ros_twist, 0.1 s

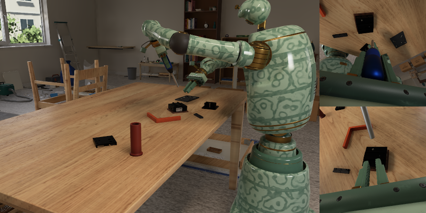R 494 18 108, 34 72 -60, 89 -45 -5, 15. L 563 131 262, -20 -46 -86, 53 -79 30, 34. Base. Camera -92 1522 427, 44 -87 -25, -89 -45 0

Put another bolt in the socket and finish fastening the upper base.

right_twist: {linear: {x: 0.024, y: -0.120, z: 0.019}, angular: {x: 0.11, y: 0.98, z: -0.80}}
right_gripper: {position: 0.010}
left_twist: {linear: {x: 0.002, y: -0.001, z: 0.005}, angular: {x: -0.06, y: 0.02, z: 0.00}}
left_gripper: {position: 0.000}
cmd_vel: {linear: {x: 0.000, y: 0.000}, angular: {z: 0.00}}
